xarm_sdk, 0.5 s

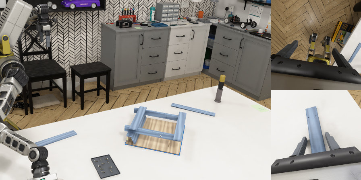R -19 -846 17, -9 -66 -74, -99 14 0, 58. L 314 135 369, 0 0 -100, 1 -100 0, 110. Base. Camera -255 -1706 944, 52 74 -42, 83 -55 7
right.set_servo_cartesian([-18.8, -845.9, 17.3, -179.9, -42.1, -98.2])
right.set_gripper_position(449)
left.set_servo_cartesian([314.3, 134.5, 369.1, 179.9, 0.0, 0.5])
left.set_gripper_position(850)
base.move(0.0, 0.0, 0.0)

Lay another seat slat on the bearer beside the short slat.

right.set_servo_cartesian([-18.7, -845.9, 21.7, -179.9, -42.1, -98.2])
right.set_gripper_position(256)
